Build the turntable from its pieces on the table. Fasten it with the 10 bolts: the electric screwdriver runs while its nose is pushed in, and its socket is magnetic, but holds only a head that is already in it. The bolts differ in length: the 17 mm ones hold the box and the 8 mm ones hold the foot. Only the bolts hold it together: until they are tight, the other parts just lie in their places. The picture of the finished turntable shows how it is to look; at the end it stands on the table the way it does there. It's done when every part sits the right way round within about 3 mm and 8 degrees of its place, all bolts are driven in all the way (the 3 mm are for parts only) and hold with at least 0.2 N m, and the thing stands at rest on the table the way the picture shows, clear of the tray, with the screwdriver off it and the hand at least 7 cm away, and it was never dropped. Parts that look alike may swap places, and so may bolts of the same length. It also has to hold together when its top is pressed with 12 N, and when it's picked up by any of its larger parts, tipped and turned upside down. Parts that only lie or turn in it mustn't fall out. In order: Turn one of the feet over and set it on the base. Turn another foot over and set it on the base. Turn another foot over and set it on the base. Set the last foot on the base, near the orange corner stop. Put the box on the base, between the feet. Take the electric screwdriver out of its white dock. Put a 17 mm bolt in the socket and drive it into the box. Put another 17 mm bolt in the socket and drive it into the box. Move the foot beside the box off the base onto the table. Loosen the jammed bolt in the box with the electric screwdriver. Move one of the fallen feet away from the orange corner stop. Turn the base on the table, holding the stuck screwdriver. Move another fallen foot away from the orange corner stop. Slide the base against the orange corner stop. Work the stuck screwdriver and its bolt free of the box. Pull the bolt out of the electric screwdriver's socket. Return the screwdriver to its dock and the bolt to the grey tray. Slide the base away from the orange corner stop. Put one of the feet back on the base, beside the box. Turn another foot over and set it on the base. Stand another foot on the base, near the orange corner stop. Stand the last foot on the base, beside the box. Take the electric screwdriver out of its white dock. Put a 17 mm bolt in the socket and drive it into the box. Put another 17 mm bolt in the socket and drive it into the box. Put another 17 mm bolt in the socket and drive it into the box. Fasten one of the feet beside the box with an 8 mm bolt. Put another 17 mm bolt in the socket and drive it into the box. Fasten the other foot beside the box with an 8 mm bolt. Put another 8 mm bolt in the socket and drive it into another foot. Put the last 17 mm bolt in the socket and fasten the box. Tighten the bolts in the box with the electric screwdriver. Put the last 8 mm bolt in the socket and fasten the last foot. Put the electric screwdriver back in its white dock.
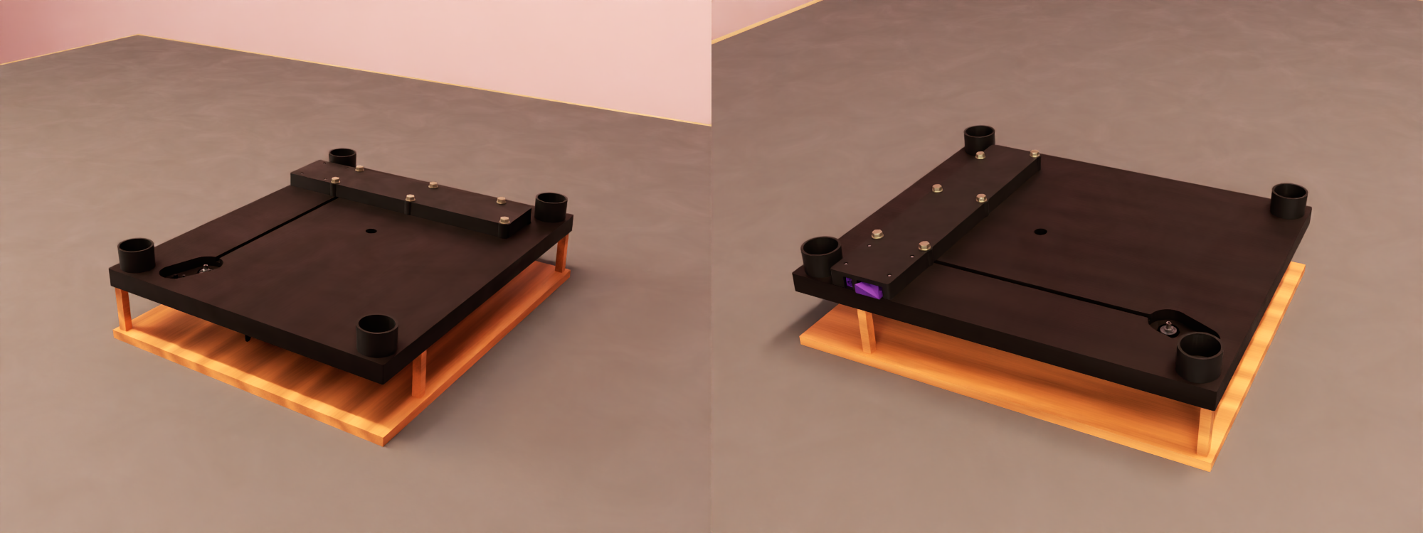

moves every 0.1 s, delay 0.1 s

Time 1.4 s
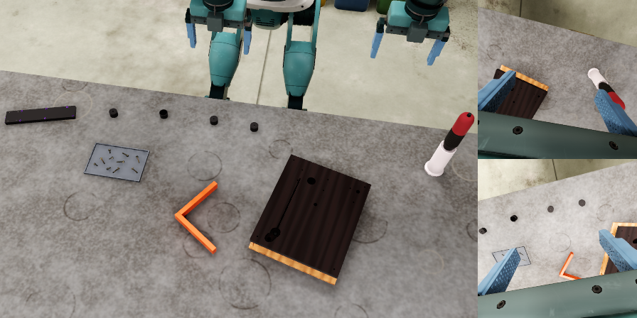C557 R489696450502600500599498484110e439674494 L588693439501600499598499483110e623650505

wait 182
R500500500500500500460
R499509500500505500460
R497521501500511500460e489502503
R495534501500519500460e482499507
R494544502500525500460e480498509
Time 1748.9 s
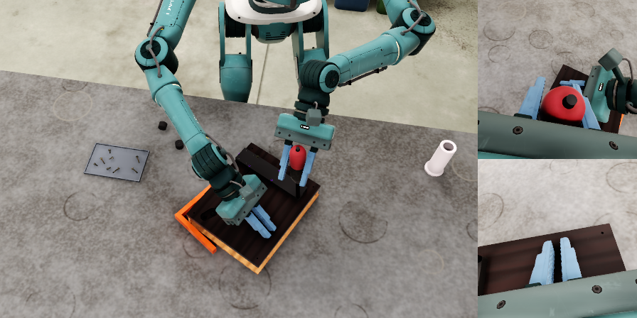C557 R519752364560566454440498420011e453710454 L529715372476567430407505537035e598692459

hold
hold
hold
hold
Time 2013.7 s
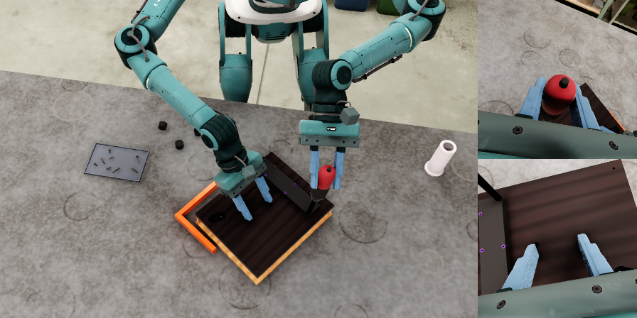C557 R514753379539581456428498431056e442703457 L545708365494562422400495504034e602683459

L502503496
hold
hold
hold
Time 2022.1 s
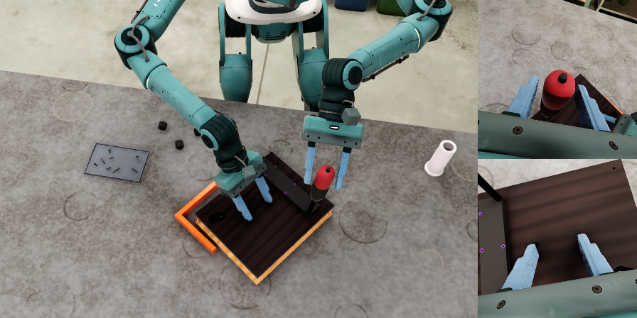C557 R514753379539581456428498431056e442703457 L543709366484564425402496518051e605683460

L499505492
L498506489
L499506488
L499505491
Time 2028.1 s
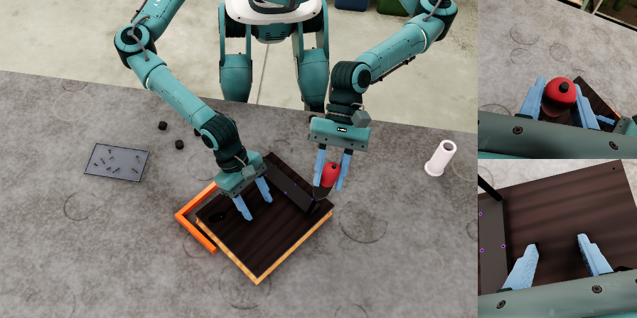C557 R514753379540581456428498431056e442703456 L546709366479561424402490518034e610685461

hold
hold
L504505496
hold
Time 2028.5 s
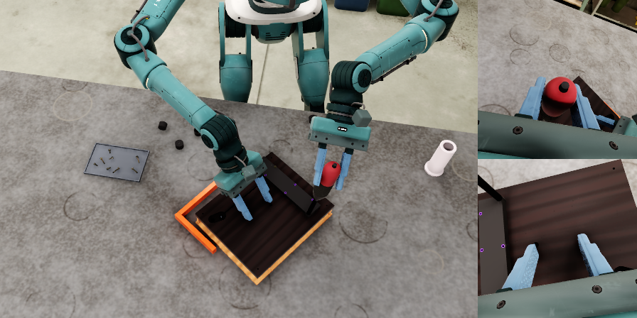C557 R514753379540581456428498431056e442703456 L546709366479561424402489518034e610685461

hold
hold
hold
hold
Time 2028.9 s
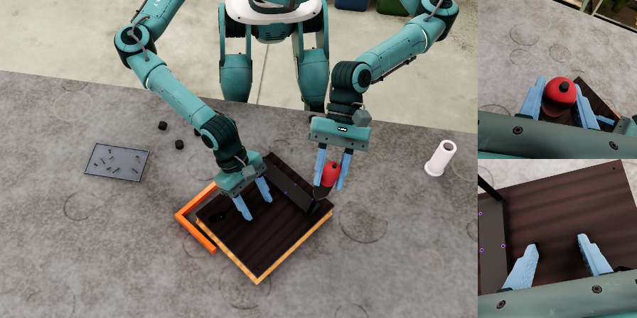C557 R514753379540581456428498431056e442703456 L546709366479561424402489518033e610685461

hold
hold
hold
hold
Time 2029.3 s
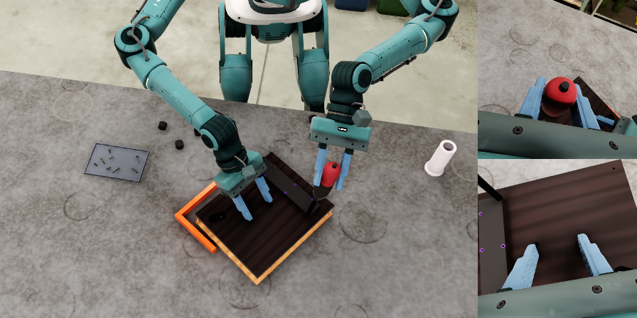C557 R514753379540581456428498431056e442703456 L546709366479561424402489518034e610685461

hold
hold
hold
hold
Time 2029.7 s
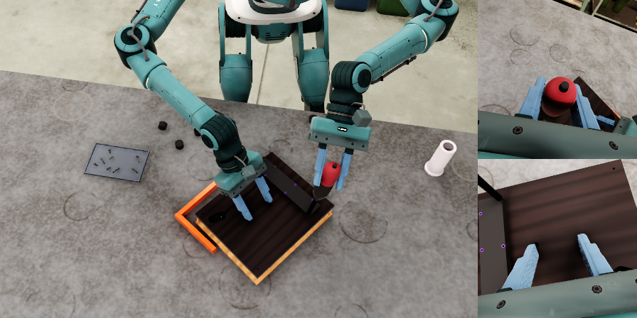C557 R514753379540581456428498431056e442703456 L546709366479561423402490518034e609685461

hold
hold
hold
L504505496
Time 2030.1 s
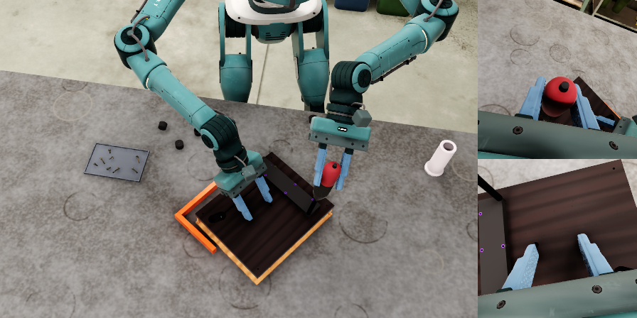C557 R514753379540581456428498431056e442703456 L546709366479561424402490518034e610685461

hold
L504504498
L504504500499499497500
L504504502498499498500
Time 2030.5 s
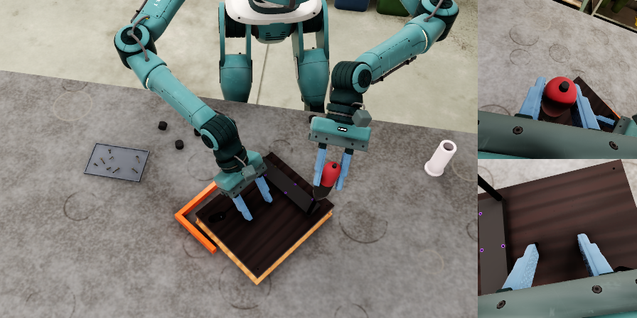C557 R514753379540581456428498431056e442703456 L546709366479560423402490518034e610685461

L504504504497500498500
L504504504
L504504504498499497500
L504504503498499498500
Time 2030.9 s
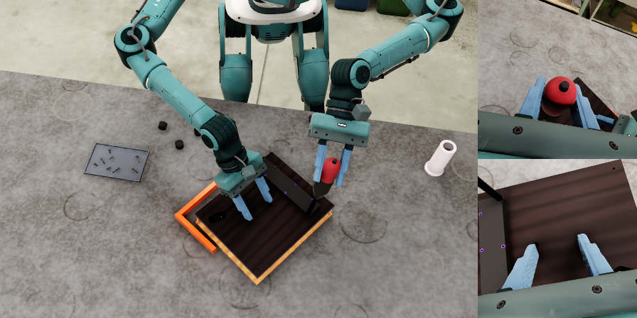C557 R514753379540581456428498431056e442703456 L546709368479557420402490518034e613685462

hold
L503505500
L503504501
L503504501501500497500
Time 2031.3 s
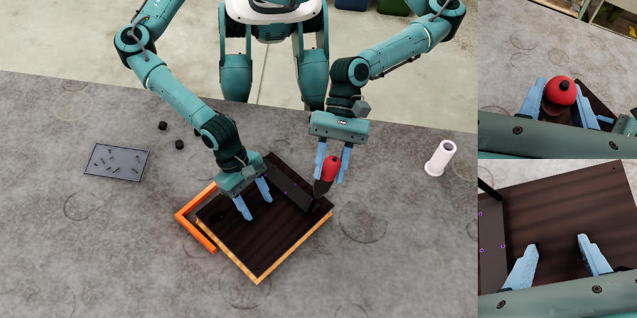C557 R514753379540581456428498431056e442703456 L546709370479555419402490518034e615686462

hold
L502504500
L502504500501499497500
L502504500
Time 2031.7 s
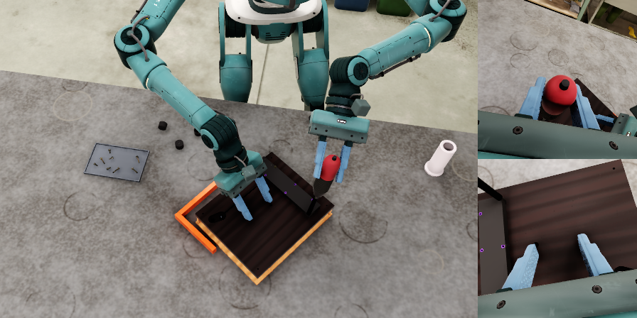C557 R514753379540581456428498431056e442703456 L546709370479554419402491519034e615686462

L502504500
hold
L502504500
L502504500501500498500
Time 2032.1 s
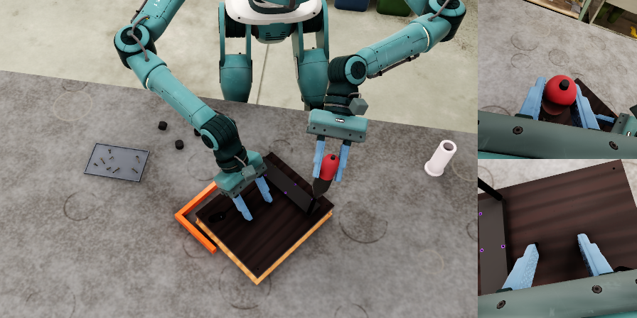C557 R514753379540581456428498431056e442703456 L546709370480553418402491518034e615686462

L501504500501500497500
L501504500
hold
L502505499
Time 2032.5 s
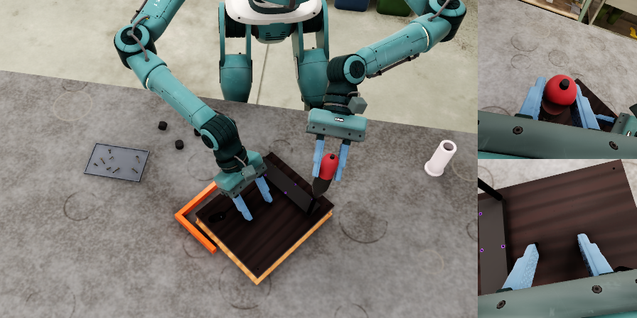C557 R514753379540581456428498431056e442703456 L546709371480553418402492518034e615686462

L502504499
hold
hold
hold
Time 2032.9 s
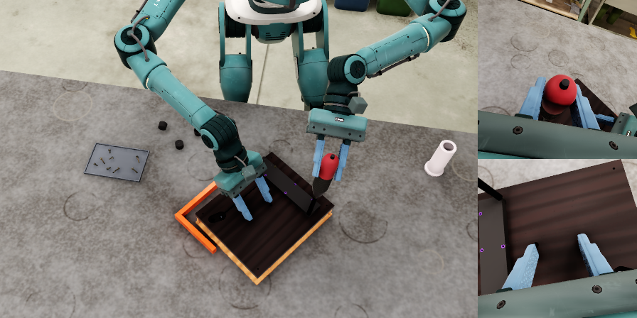C557 R514753379540581456428498431056e442703456 L546709371480553418402492518034e615686462

hold
hold
hold
hold
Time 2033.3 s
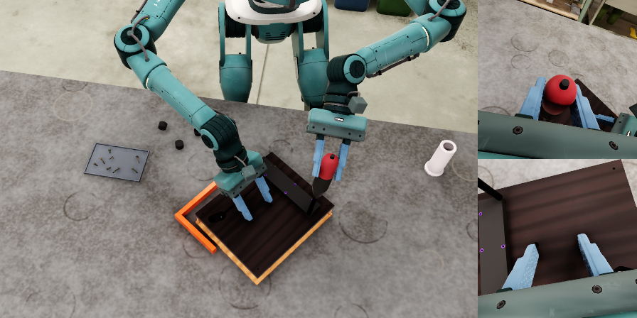C557 R514753379540581456428498431056e442703456 L546708371480553417402492518034e615686462

hold
hold
hold
hold
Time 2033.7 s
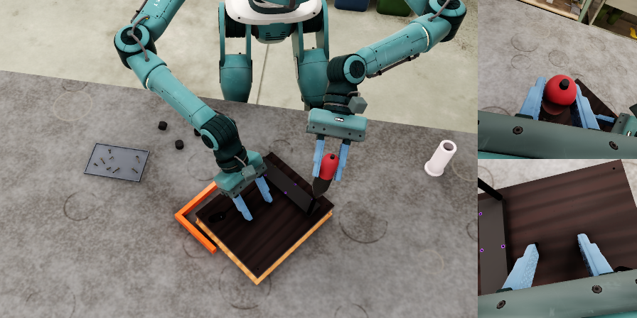C557 R514753379540581456428498431056e442703456 L546708371480553417402492518034e615686462

hold
hold
hold
hold
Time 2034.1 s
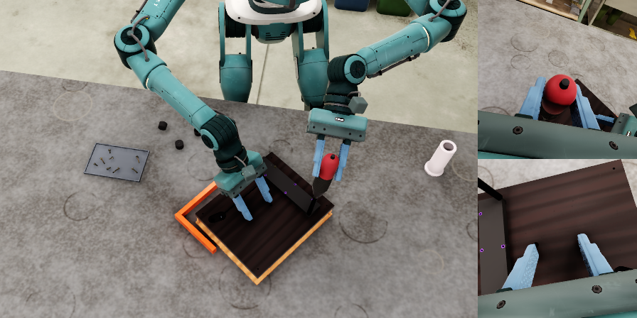C557 R514753379540581456428498431056e442703456 L546709371480553418402492519034e615686462

hold
hold
hold
hold
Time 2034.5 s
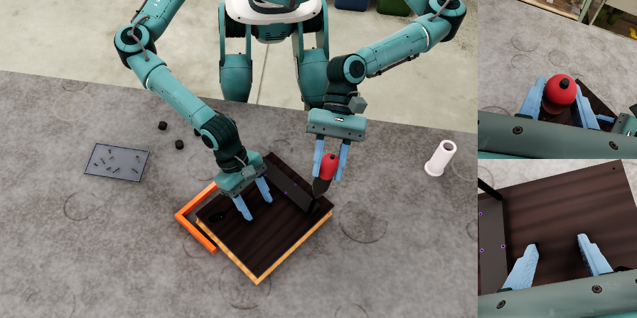C557 R514753379540581456428498431056e442703456 L546709371480553418402492519034e615686462

L500504501
L498504503501499497500
L496503503500500496500
L495503504500500496500
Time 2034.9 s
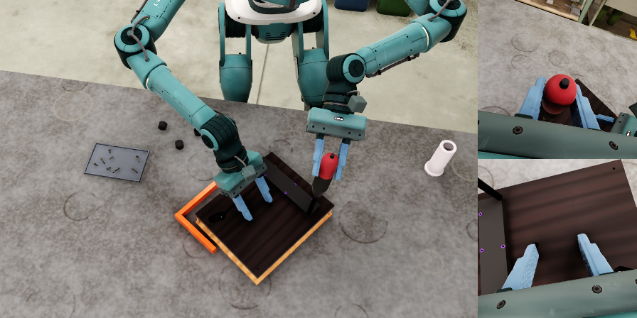C557 R514753379540581456428498431056e442703456 L545708372482552417402494518034e614686462

L495503504
L494504504501500497500
L495504503
L496504502
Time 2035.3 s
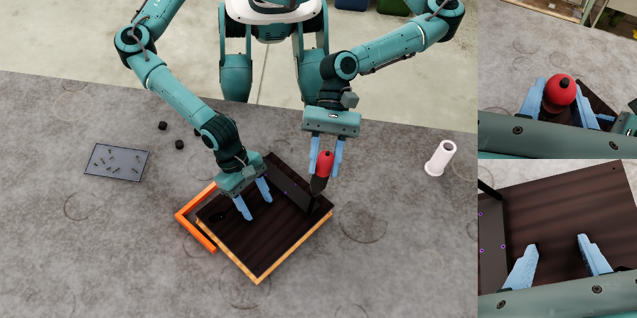C557 R514753379540581456428498431056e442703456 L544708373484550415402498517034e613686462

L497503501502501499500
L496503501
hold
hold
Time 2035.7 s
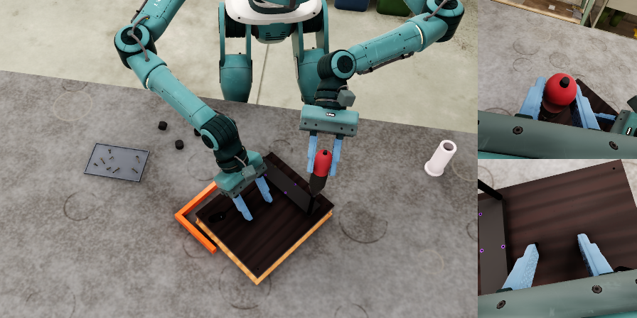C557 R514753379540581456428498431056e442703456 L543708373485550415402499518034e613685462

L497504501502501500500
L496504501
L496504501502500500500
hold
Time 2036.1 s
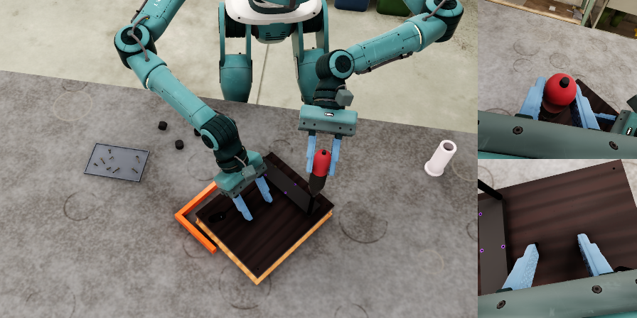C557 R514753379540581456428498431056e442703456 L543708373485550415402500518034e612685462

L496504500
L496504500502501500500
L496504501
L496504501
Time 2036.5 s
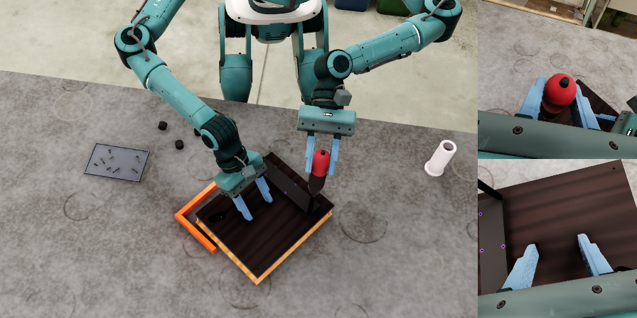C557 R514753379540581456428498431056e442703456 L542708373486550414402501517034e612685462

hold
hold
hold
hold
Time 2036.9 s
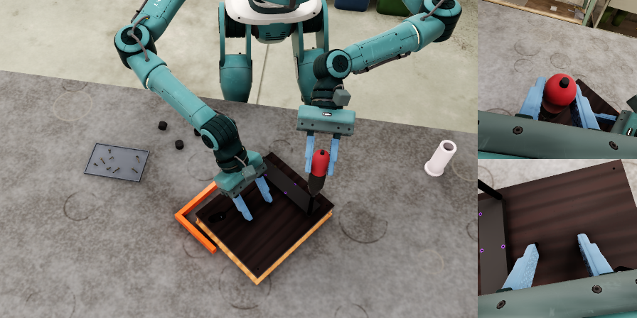C557 R514753379540581456428498431056e442703456 L542708373486550415402502517034e612685461

hold
hold
hold
hold
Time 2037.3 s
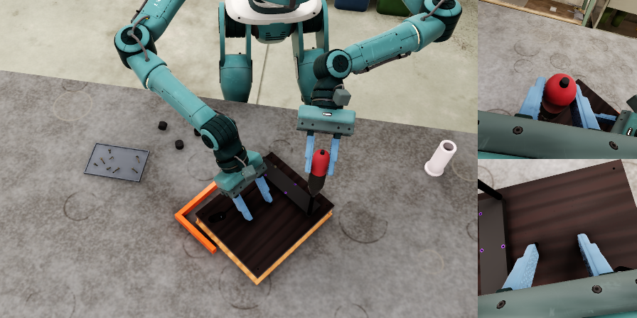C557 R514753379540581456428498431056e442703456 L542708373486549414402502517034e612685461

hold
hold
hold
hold
